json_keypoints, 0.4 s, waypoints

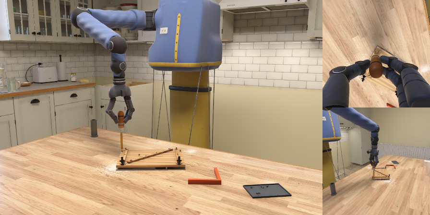R 754 67 193, -3 0 -100, -87 49 3, 19, tips 0 -25 175, 15 18 177, -15 14 176. Base. Camera 1844 990 523, -83 -52 -19, -53 85 0
{"arm": {"points": [758.4, 66.2, 313.2, 771.1, 57.2, 192.6, 737.6, 76.1, 193.8], "thumb": [0.0, -25.0, 174.9], "index": [15.2, 17.8, 176.7], "middle": [-15.2, 14.1, 176.0]}, "base": [0.0, 0.0, 0.000]}

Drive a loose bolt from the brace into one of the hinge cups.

{"arm": {"points": [758.5, 66.4, 310.8, 764.8, 61.0, 190.5, 744.1, 72.7, 191.2], "thumb": [0.0, -5.2, 167.3], "index": [15.2, -2.1, 167.9], "middle": [-15.2, 2.1, 170.9]}}
